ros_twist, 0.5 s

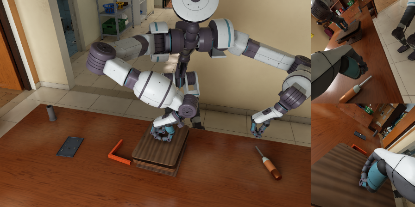R 581 -233 110, 1 -2 -100, -49 -87 1, 0, tips 24 46 133, 27 69 136, 9 56 79. L 600 265 110, 4 5 -100, 9 99 5, 0, tips 21 -60 150, 34 -62 154, 7 -58 151. Base. Camera 1518 -355 971, -82 8 -56, 11 99 -2

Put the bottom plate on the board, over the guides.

right_twist: {linear: {x: 0.001, y: 0.001, z: -0.018}, angular: {x: -0.02, y: 0.02, z: 0.01}}
right_gripper: {position: 0.000}
right_thumb: {thumb_x: 0.000, thumb_y: 0.000, thumb_z: 0.000}
right_index: {index_x: 0.000, index_y: 0.000, index_z: 0.000}
right_middle: {middle_x: 0.000, middle_y: 0.000, middle_z: 0.000}
left_twist: {linear: {x: 0.000, y: 0.000, z: 0.000}, angular: {x: 0.00, y: 0.00, z: 0.00}}
left_gripper: {position: 0.000}
left_thumb: {thumb_x: 0.000, thumb_y: 0.000, thumb_z: 0.000}
left_index: {index_x: 0.000, index_y: 0.000, index_z: 0.000}
left_middle: {middle_x: 0.000, middle_y: 0.000, middle_z: 0.000}
cmd_vel: {linear: {x: 0.000, y: 0.000}, angular: {z: 0.000}}
